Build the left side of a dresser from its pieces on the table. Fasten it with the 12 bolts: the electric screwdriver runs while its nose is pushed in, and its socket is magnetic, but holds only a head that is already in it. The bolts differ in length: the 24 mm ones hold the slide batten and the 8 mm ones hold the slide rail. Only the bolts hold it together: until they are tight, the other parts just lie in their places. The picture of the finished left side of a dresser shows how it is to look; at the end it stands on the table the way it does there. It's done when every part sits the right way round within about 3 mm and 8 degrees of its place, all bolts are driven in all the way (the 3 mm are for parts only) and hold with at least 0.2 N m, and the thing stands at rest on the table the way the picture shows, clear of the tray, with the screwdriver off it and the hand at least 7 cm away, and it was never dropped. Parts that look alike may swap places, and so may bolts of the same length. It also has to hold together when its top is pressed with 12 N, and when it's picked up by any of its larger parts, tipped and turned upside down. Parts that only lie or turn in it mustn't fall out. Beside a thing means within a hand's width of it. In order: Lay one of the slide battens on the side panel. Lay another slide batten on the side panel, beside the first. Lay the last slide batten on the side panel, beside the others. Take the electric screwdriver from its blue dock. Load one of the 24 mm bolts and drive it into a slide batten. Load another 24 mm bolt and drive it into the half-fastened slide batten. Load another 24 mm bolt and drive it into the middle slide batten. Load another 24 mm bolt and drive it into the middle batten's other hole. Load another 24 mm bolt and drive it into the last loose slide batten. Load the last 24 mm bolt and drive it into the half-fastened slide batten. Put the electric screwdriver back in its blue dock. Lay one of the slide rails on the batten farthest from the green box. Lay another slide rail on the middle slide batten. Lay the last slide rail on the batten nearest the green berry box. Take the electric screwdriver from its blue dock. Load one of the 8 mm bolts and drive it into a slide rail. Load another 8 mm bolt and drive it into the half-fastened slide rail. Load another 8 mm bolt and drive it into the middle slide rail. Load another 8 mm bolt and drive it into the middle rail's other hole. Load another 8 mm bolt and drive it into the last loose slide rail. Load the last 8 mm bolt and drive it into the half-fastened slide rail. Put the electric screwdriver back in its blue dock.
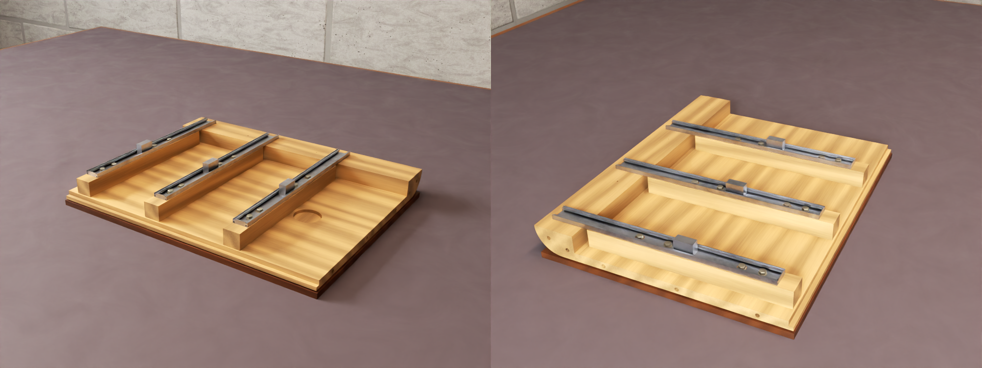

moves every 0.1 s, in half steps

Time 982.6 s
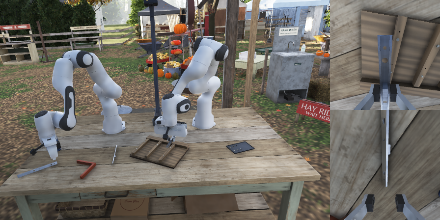C523 R319688536500600499443501582036e359552603 L498676549501600500407501536016e568549602

L429524502500522502500
L458526501500512502500
L482522500
L494510499
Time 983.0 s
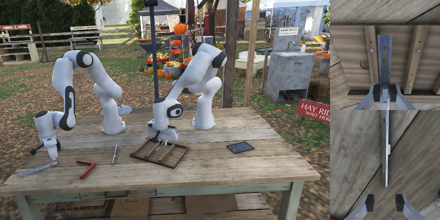C523 R319688536500600499443501582036e359552603 L487681549501600501411500546016e564555593

hold
hold
hold
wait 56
L502502500
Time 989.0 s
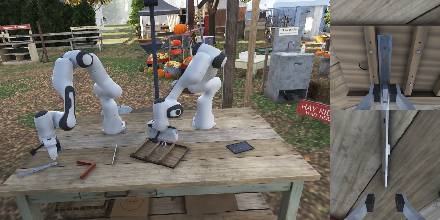C523 R319688536501600499443501582036e359552603 L487681549500600500411500546016e564555593

L515510494
L530524485
L532532482
L526532487500500500500
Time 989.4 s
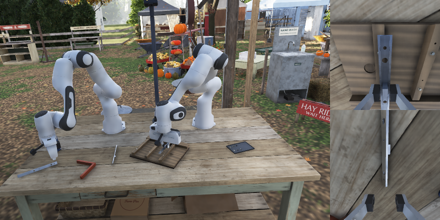C523 R319688536500600499443501582036e359552603 L492686547500600501411500546016e566557591

L513524493
L504516496
L500510498
L500508500
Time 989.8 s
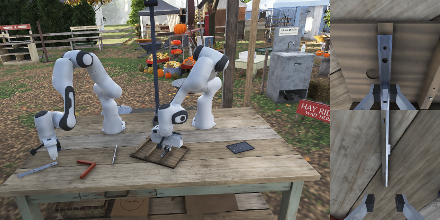C523 R319688536500600499443501582036e359552603 L494690546501600500411500546016e566559589

hold
L500502500
L502502500
L500504500
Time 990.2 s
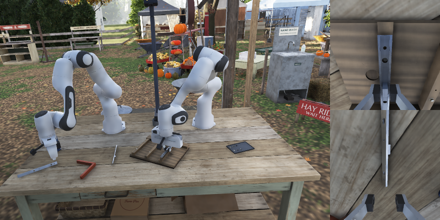C523 R319688536500600499443501582036e359552603 L494691546500600500411500546016e566560588

hold
L500502500
L500502500
L500504500
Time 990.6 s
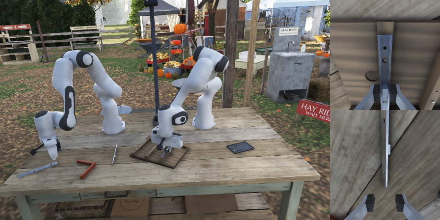C523 R319688536501600499443501582036e359552603 L494691546500600500411500546016e566560588

hold
L500502500
L500502500
hold
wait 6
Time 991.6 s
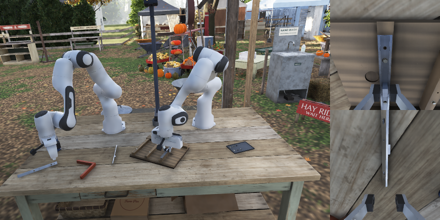C523 R319688536501600499443501582036e359552603 L494692546500600500411500546016e565560588

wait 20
L498502502
hold
L498502502
hold
hold
hold
hold
hold
hold
hold
hold
hold
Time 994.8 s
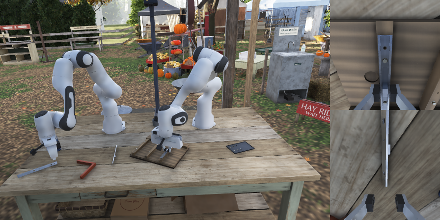C523 R319688536501600499443501582036e359552603 L494692546501600500411500546016e565560588

hold
hold
hold
hold
hold
L498502502500500500500
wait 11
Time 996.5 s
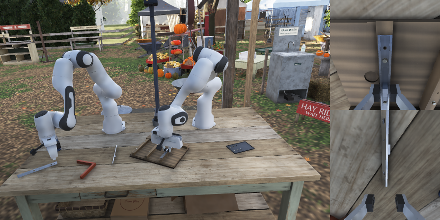C523 R319688536501600499443501582036e359552603 L494692546501600500411500546016e565560588

hold
hold
hold
hold
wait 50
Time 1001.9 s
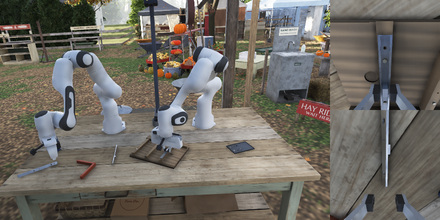C523 R319688536501600499443501582036e359552603 L493692546501600500411500546016e565560588

hold
hold
hold
hold
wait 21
